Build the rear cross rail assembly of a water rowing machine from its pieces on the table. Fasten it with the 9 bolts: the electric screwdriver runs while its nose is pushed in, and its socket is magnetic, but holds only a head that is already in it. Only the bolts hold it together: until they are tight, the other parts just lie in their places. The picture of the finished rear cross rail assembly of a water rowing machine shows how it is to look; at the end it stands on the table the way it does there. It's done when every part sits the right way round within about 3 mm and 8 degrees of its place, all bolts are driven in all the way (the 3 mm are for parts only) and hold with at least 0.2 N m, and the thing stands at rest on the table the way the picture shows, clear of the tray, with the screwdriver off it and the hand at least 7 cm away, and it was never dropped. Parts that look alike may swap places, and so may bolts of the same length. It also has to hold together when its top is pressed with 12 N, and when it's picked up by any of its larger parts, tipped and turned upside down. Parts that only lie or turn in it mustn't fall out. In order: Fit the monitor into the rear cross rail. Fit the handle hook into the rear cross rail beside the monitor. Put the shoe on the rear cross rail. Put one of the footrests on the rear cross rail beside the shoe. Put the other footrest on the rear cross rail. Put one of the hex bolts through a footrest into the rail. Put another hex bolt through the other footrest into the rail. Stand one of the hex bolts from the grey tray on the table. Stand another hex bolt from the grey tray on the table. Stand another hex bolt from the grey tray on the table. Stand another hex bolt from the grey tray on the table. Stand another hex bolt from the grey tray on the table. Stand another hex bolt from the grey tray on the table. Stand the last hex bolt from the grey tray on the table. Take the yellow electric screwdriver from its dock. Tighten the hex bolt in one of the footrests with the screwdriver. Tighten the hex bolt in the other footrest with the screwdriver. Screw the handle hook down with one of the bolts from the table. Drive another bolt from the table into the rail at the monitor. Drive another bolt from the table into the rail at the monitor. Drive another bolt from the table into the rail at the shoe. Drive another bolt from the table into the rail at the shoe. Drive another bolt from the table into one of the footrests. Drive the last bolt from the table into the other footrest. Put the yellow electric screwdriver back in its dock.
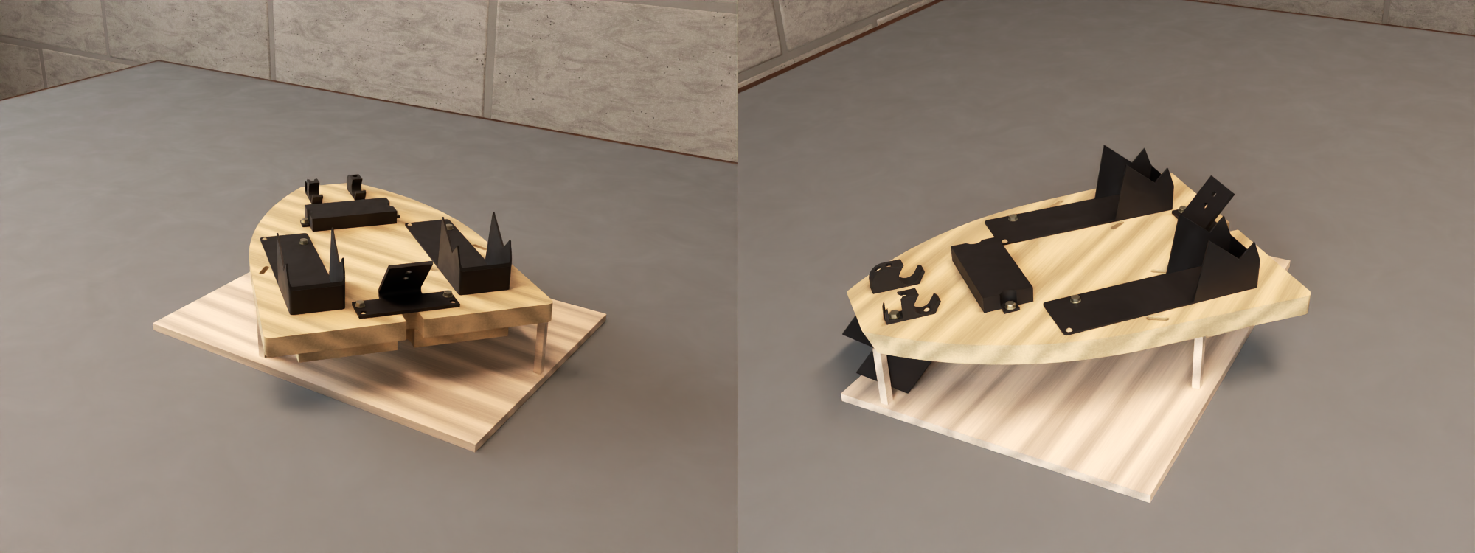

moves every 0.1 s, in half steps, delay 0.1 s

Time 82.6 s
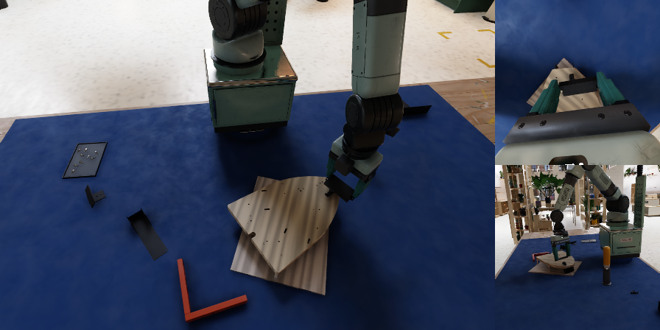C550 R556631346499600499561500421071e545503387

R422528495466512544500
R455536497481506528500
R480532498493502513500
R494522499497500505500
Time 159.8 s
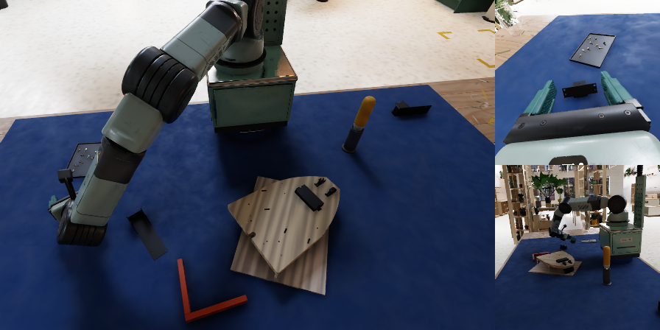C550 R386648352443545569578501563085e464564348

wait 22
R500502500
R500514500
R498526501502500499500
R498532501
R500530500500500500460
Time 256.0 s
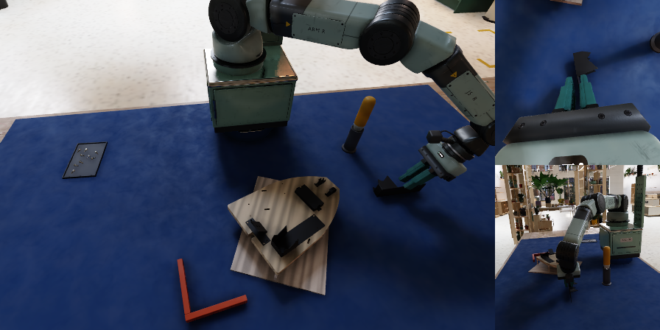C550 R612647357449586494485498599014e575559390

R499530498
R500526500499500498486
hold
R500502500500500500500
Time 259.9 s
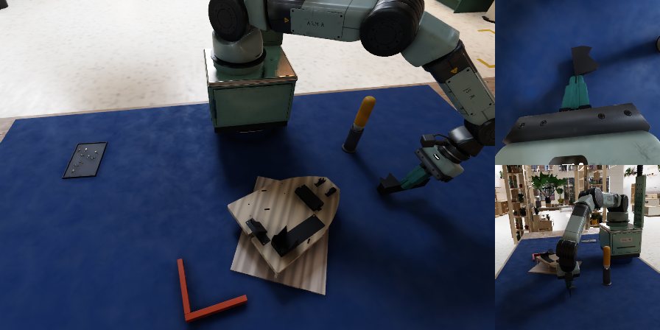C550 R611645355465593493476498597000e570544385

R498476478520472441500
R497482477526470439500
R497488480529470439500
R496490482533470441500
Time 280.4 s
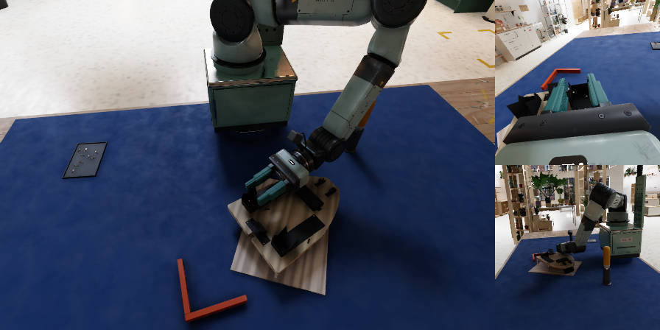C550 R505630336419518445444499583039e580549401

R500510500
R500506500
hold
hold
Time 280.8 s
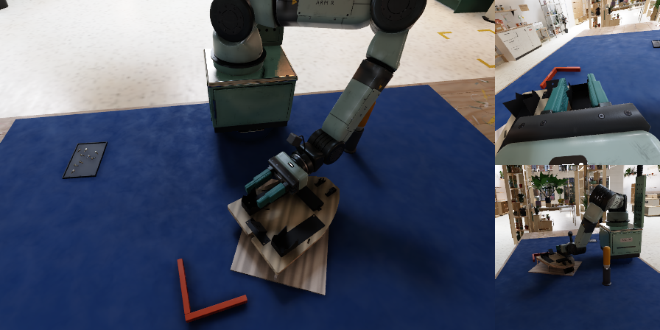C550 R505631336419519445444499583039e580550401

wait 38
R500502500
R497506500
R497506500
R500506500
hold
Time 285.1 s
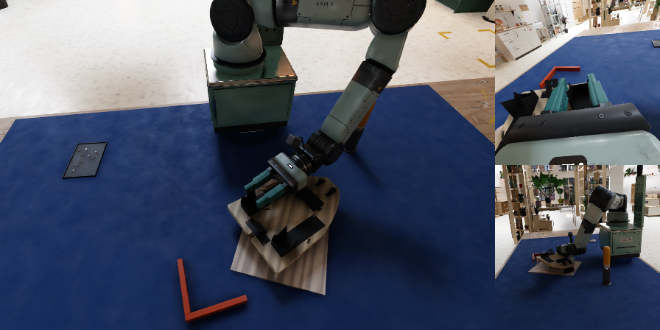C550 R505632335419519445444499583039e580551400

R500504500
hold
hold
hold
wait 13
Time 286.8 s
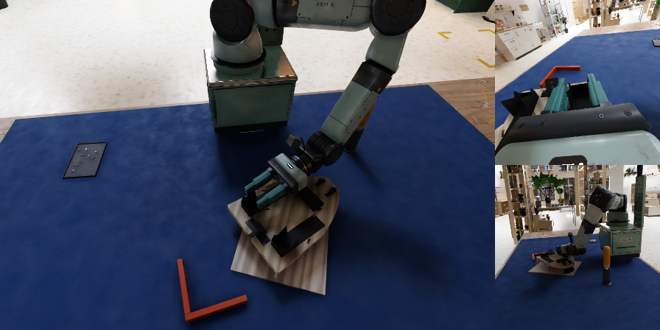C550 R505633335419518445443499582039e580552400

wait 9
R500502500501500502514
R500502500501500502513
R500502500500500500500
hold
R500498500
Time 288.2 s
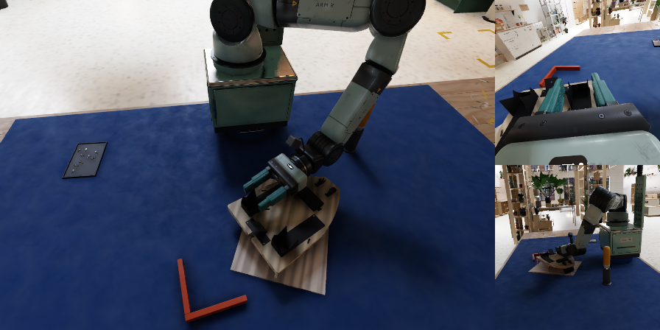C550 R505633336419518445443499582052e580552400

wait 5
Re494494489
hold
hold
hold
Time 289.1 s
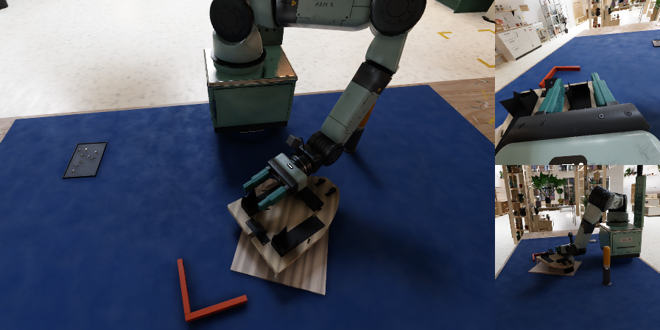C550 R505633336419518445444499583052e579551399

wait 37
R500496500
R500478500
R492462496502502499503
R461466490507510489500
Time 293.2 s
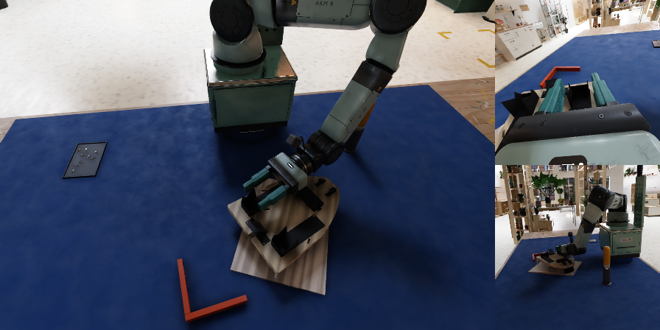C550 R505630335419519445443499582052e578547399

R426482484512518483495
R405498483515524478500
R398510486513526474489
R400516492512526473500
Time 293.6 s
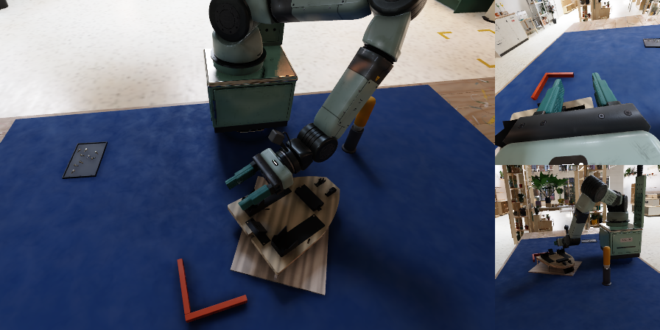C550 R486627332415536461457498590044e568537385

R395518496512526473500
R397520502511524471500
R397520508508524471495
R400520515508524471500
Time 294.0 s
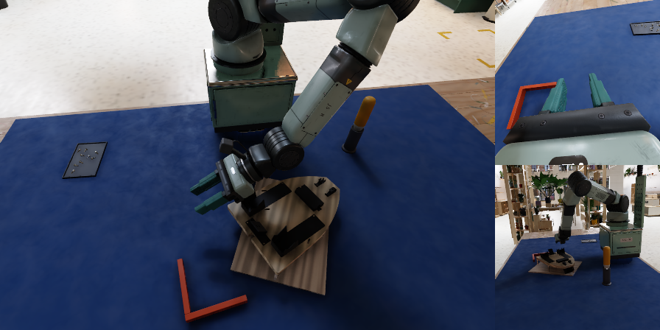C550 R467631332418553478472498596039e550531368

R399520521506524472500
R399518526503524472500
R401516530503524472495
R405516534503524472500
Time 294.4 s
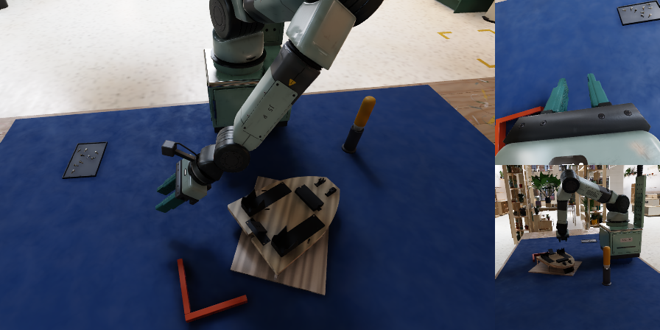C550 R445635337429570494489498599034e525525356

R407516540501524472500
R409516543499524473500
R415518547497524474495
R414516552495522474500
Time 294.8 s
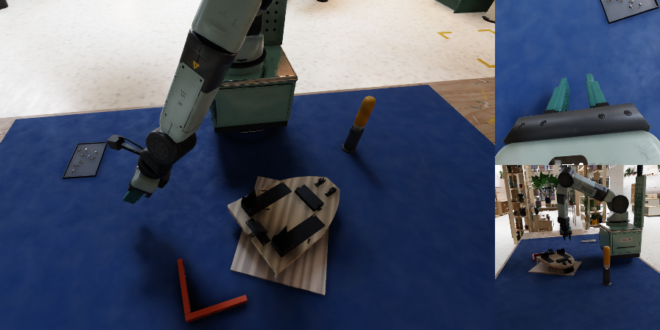C550 R425639345444583506507498600029e489517356

R416516558495522474500
R418516564495524474500
R427514565493524475496
R426514571492524473500
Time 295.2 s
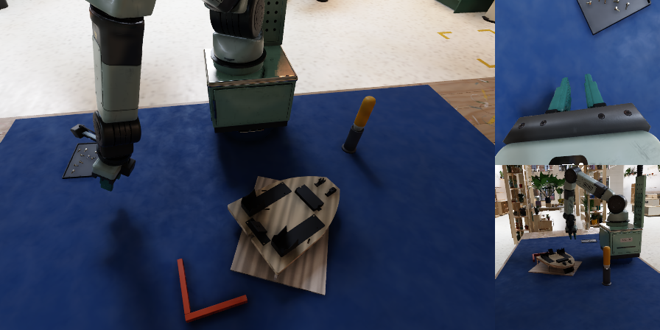C550 R406643359465593511525499597025e453513371

R429514571490522475500
R433514576490522477500
R436514581490522477495
R439516584489522476500
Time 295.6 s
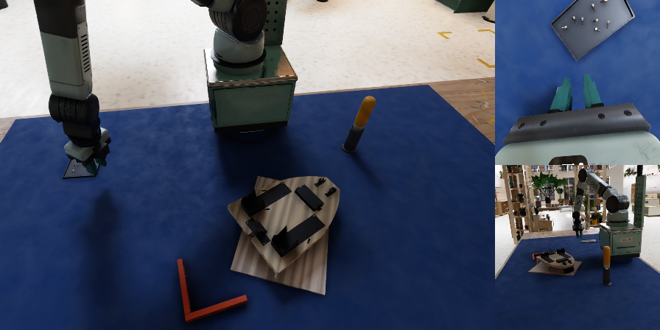C550 R393645373481598509539499592020e427515397

R445516582488522479500
R448518586487522480500
R455518579486520483497
R464520564489516486500
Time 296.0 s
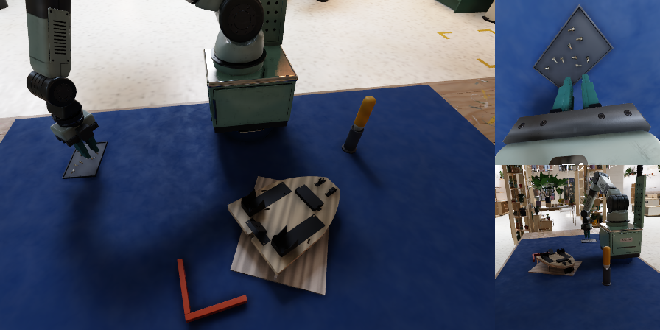C550 R380649393499600501554500584017e414523424

R476520544493512491500
R490512520496506495500
hold
R498500501
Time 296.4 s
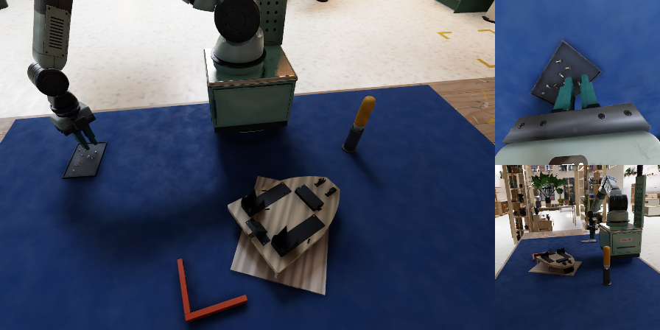C550 R377652399503600497559500581017e411527432

hold
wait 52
R502502499500500500494
R505506496499504498500
R508512494499508498500
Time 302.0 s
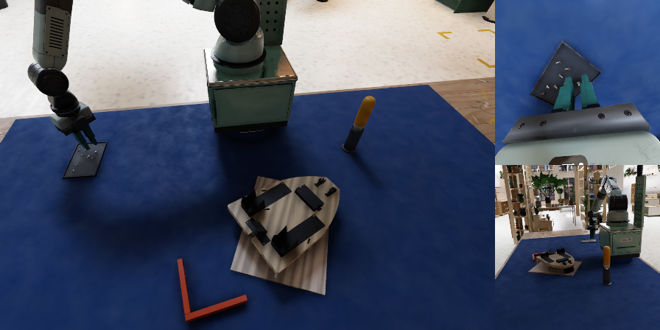C550 R377652399503600497559500581017e411527432

R505516496499506498500
R502518499
R501518502
R500516500
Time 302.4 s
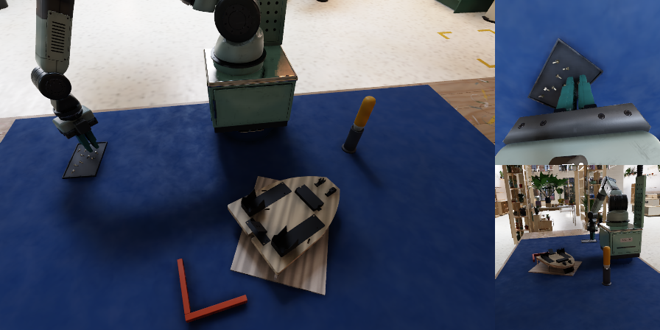C550 R378655398504600496562500578011e410530431

R500512500
R502508499500500500489
R502506499
R500502500
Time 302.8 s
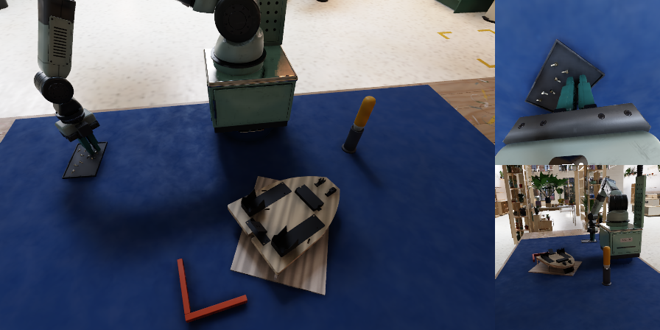C550 R378658398504600496562500578007e409531431

hold
hold
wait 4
Re501498489
hold
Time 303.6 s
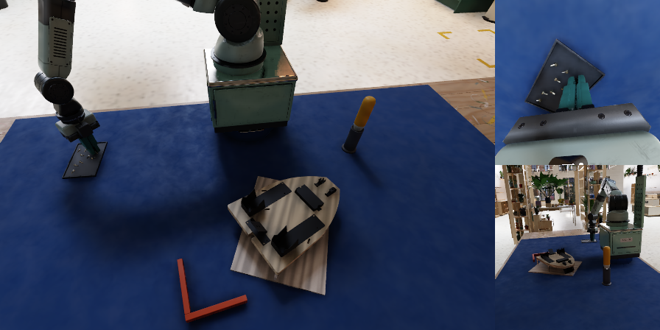C550 R378658398504600496562500578006e409531430

hold
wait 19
R500498500
R500480500
R499456498
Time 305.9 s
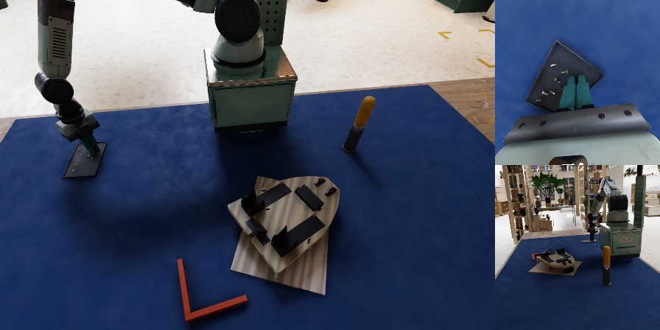C550 R378657398504600496562500578006e410530430

R501426494501500502500
R503408488503498500500
R510408464504494505500
R518420442506492508500
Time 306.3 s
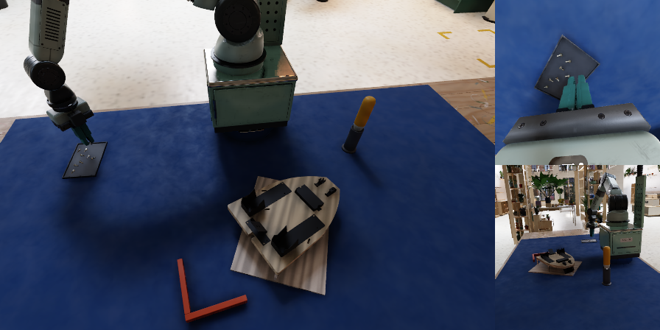C550 R378641396503600497561500579006e416517429

R528438422509490511500
R534452414511488514500
R540466412511488514500
R546476410511488514500
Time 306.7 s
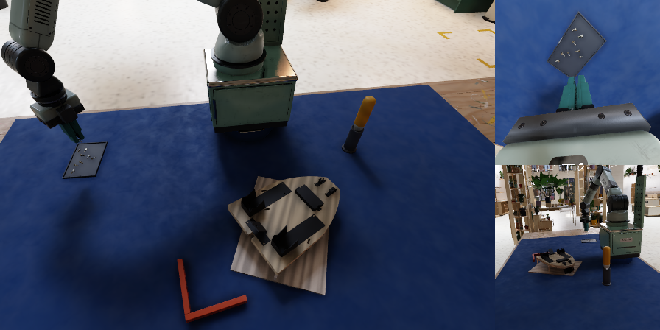C550 R386628377493600505554500584006e426507413

R549484410511488517500
R556490410509486518500
R560494415508486517500e554494419
R561496419510486515500
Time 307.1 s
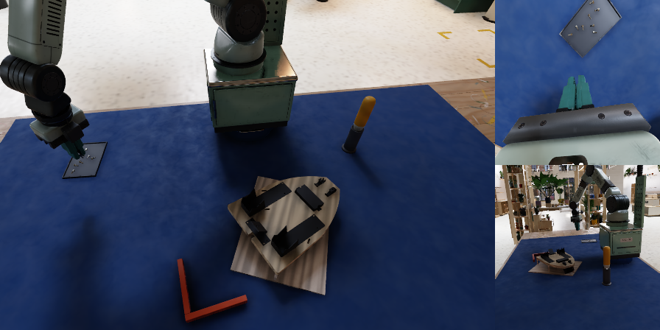C550 R397625358480597510545500589006e438504394

R566496420508486517500
R569498423509488518500
R571498429508488519500
R575500431506486518500
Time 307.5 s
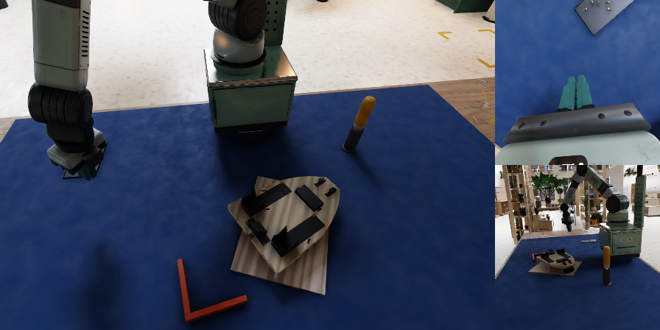C550 R410625343468594514538500593006e452505379

R579498435506486518500
R584496436506486518500
R588496441506486518500e568514454
R589498448506488518500
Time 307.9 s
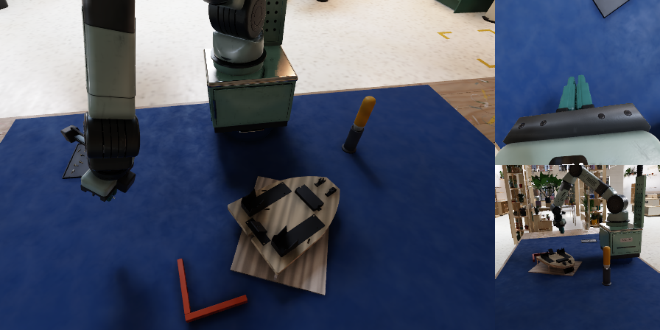C550 R427624329454588513528500596006e467507368

R593498450505488519500
R592498453504486518500
R597500459504486518500
R597498464503486520500
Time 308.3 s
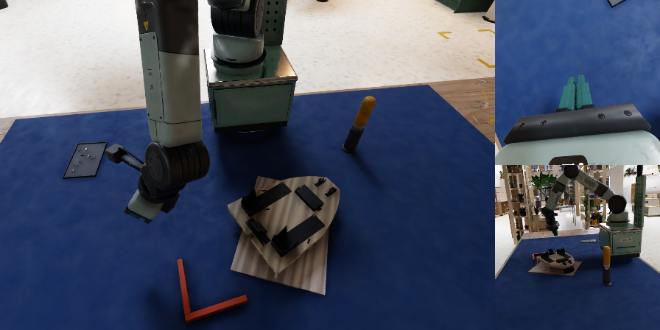C550 R450624318441580511518500598006e483511360

R598498469503486520500
R597498472502488519500
R603498475502488519500
R604496480502488519500
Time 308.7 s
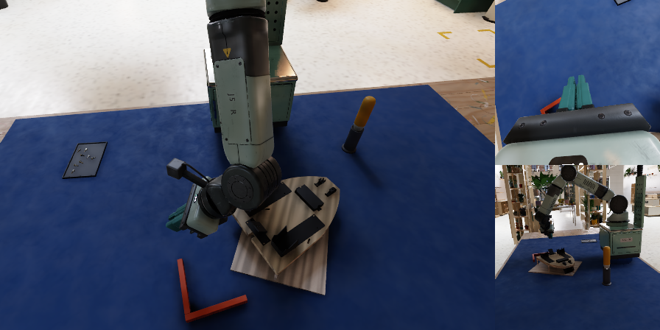C550 R472623312429570506508500600006e501517356

R606496485502486519500
R605496491500486520500e576532496
R604496497500486520500
R605496501499488518500
